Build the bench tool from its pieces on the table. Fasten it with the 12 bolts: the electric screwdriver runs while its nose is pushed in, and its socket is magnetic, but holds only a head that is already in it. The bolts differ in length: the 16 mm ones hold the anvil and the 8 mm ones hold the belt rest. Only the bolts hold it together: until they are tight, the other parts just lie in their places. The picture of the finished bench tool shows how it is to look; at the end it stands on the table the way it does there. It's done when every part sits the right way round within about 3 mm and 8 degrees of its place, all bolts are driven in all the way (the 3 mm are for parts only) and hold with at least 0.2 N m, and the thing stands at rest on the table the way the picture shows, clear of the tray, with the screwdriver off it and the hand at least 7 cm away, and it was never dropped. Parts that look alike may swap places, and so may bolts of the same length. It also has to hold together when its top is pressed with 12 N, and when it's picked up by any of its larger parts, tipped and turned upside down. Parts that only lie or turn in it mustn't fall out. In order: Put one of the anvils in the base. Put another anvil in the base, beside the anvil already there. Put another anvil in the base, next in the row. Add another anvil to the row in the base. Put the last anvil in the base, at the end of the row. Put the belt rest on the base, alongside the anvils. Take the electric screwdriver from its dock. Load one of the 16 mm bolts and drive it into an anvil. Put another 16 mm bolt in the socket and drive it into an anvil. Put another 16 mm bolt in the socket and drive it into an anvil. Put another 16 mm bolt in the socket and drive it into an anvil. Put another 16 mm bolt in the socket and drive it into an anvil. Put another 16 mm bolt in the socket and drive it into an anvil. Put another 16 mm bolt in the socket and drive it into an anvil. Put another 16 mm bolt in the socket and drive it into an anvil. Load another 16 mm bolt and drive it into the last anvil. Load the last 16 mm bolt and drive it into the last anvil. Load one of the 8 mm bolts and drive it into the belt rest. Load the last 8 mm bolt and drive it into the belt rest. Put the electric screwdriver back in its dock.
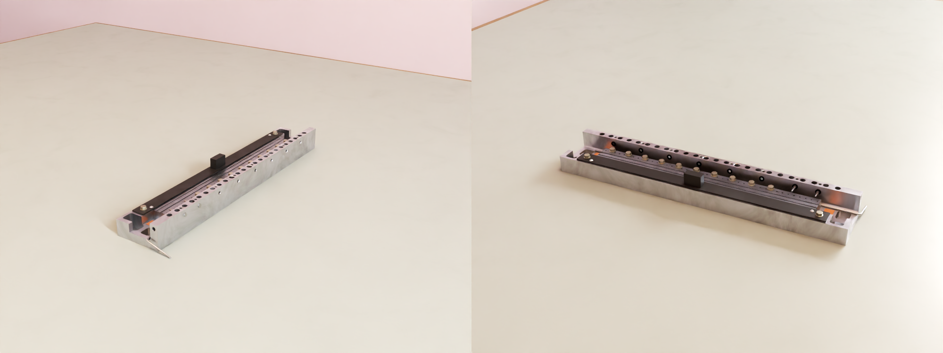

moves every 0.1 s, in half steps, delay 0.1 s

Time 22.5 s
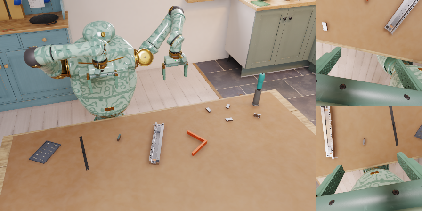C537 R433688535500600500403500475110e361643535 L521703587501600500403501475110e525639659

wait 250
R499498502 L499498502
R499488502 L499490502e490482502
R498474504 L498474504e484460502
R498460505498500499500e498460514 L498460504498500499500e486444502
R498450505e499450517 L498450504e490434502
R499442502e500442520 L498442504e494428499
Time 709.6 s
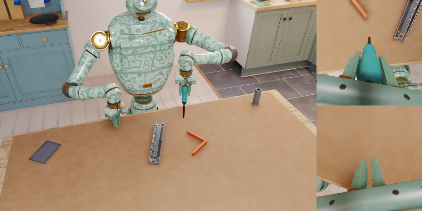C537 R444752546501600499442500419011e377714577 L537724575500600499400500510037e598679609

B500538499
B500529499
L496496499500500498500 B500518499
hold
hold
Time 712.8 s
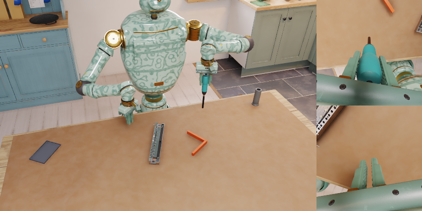C537 R458752550501600499442500419011e395714582 L565711584500600499401500510037e624670625

L597468539
L601484540
L602494536
L600498536
L600500538
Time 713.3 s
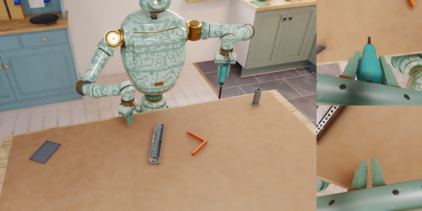C537 R458752550501600499442500419011e395714582 L591704594500600499401500510037e630664654

L601500540
L603500541
L605500541
L607500540
L607500540
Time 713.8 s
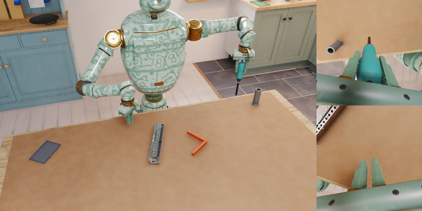C537 R458752550501600499442500419011e395714582 L619705605500600500401500510037e628660676

L603498541
L600498544
L597498548
L588498545e495504513
L568498534
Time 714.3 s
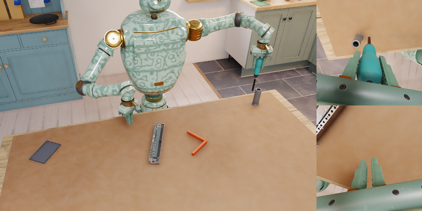C537 R458752550501600499442500419011e395714582 L647705616500600500401500510037e625657685

L545498520
L518498509
L503498503
hold
hold
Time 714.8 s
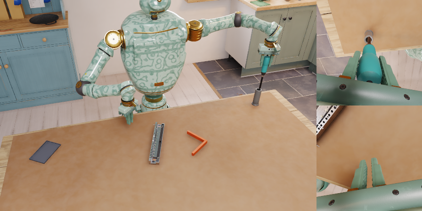C537 R458752550501600499442500419011e395714581 L657706621501600500401501510037e624658686

hold
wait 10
L499500504
L500506508
L500518515
L501530519
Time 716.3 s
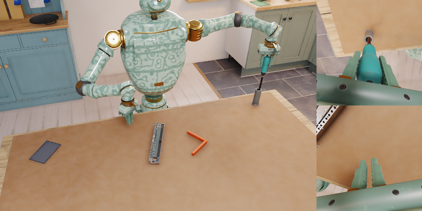C537 R458752550501600499442500419011e395714581 L657707622501600500401501510037e624658686

L500542515
L500556508
L500564500
L500566498
L499556498
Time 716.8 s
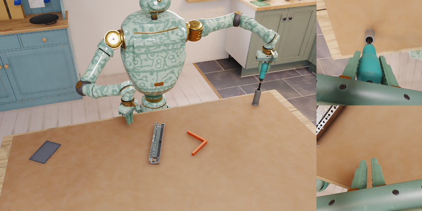C537 R458752550501600499442500419011e395714581 L657720624501600500401501510037e623658688

L496538499
L496520501
hold
L498498501
hold
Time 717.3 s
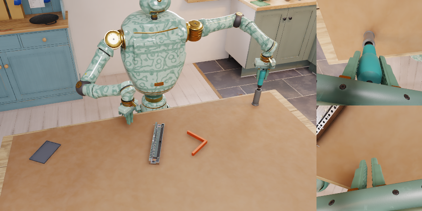C537 R458752550501600499442500419011e395714581 L657730624501600500401501510037e624659687

hold
L500498500
L500500500
L500502502
L499504504
L499506504
L500506502
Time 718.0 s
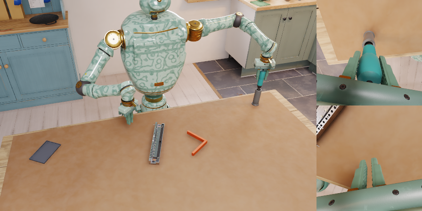C537 R458752550501600499442500419011e395714581 L657731625501600500401501510037e624659687

L498508500e500508500
L498508500
L498506500
L500506502
L500508502
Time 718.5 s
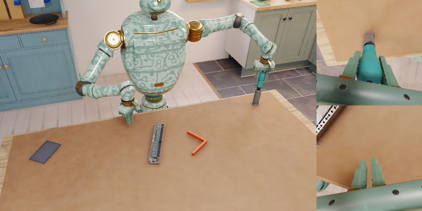C537 R458752550501600499442500419011e395714581 L657734624501600500401501510037e624660687

L500506500
L502506500
L502508500
L500508502
L498504501
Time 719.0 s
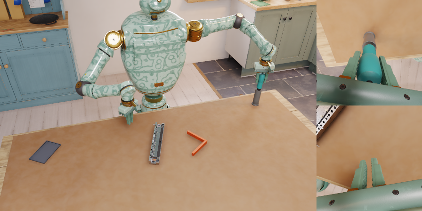C537 R458752550501600499442500419011e395714581 L657737625501600501401501510037e624661686

L500504500
L500498500
hold
hold
hold
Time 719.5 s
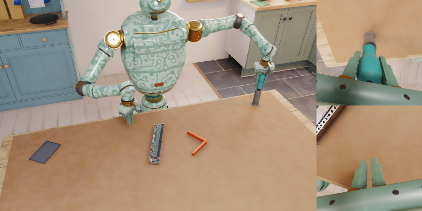C537 R458752550501600499442500419011e395714581 L657737625501600500401501510037e624661686

hold
hold
L498500500500500500523
hold
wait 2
L500498500
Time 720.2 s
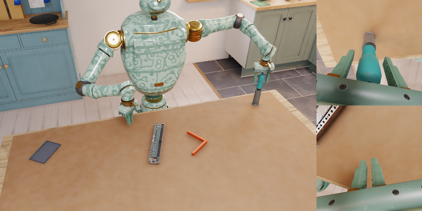C537 R458752550501600499442500419011e395714581 L657737625501600501401501510060e624661686

L500488500
L500476500
L500460500
L502446500
L500440500
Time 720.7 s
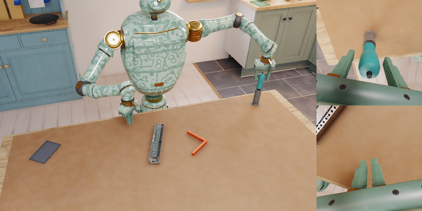C537 R458752550501600499442500419011e395714581 L657731624501600500401501510060e624660687

L498438500
L498440500
L500442502
L501452502
L501464502
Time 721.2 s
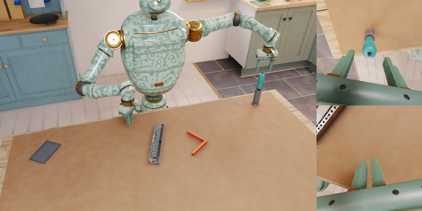C537 R458752550501600499442500419011e395714581 L657715625501600500401501510060e623658688

L500480500
L500492500
hold
hold
hold
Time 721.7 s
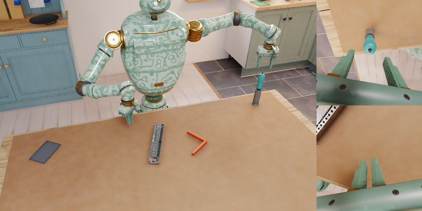C537 R458752550501600499442500419011e395714581 L657711625501600500401501510060e623657688

hold
hold
hold
hold
hold
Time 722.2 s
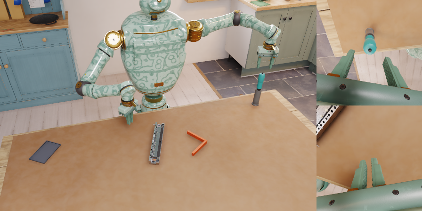C537 R458752550501600499442500419011e395714581 L657711625501600501401501510060e623657688

done
